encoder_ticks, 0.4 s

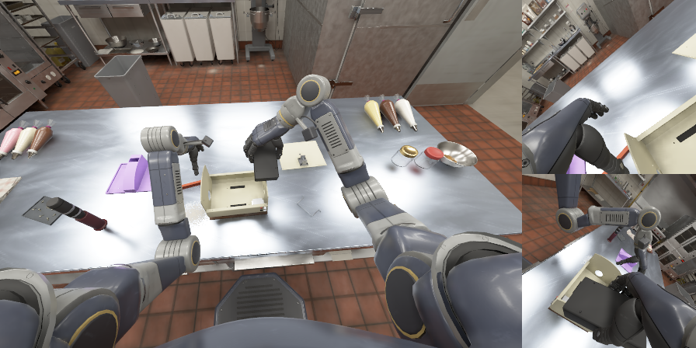R joints 17 57 -38 85 71 -103 -46, 484 -47 251, 4 -1 -100, -4 100 -1, 70, tips 16 5 125, 21 90 126, 4 90 125, -12 90 121, -27 95 107. L joints -3 32 5 97 -1 -92 -3, 562 199 169, 0 0 -100, -100 0 0, 96, tips 15 12 123, 21 -106 124, 4 -106 125, -13 -107 122, -28 -104 102. Torso joints 579. Base. Camera 108 -6 672, 59 -4 -80, -7 -100 0
2245,2700,1618,3016,2857,873,1527,70,16,5,125,21,90,126,4,90,125,-12,90,121,-27,95,107,2015,2413,2102,3147,2032,1007,2019,96,15,12,123,21,-106,124,4,-106,125,-13,-107,122,-28,-104,102,579,0,0,2048

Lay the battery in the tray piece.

2113,2705,1600,2809,2881,922,1552,55,12,41,119,21,72,125,4,81,124,-12,86,121,-27,94,107,2016,2414,2102,3147,2033,1005,2019,96,15,12,123,21,-106,124,4,-106,125,-13,-107,122,-28,-104,102,580,0,0,2048
